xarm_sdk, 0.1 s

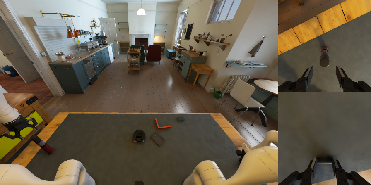R 188 -761 39, 0 0 -100, 96 -29 0, 38. L 271 731 276, 0 0 -100, 91 -42 0, 57. Camera -72 0 843, 82 0 -58, 0 -100 0
right.set_servo_cartesian([188.3, -761.3, 38.8, -179.9, 0.0, 72.9])
right.set_gripper_position(379)
left.set_servo_cartesian([270.8, 731.2, 275.8, 180.0, -0.1, 65.1])
left.set_gripper_position(565)

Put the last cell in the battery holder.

right.set_servo_cartesian([187.4, -765.3, 46.8, -180.0, 0.1, 72.8])
right.set_gripper_position(575)
left.set_servo_cartesian([270.7, 731.3, 275.8, 179.9, -0.1, 65.1])
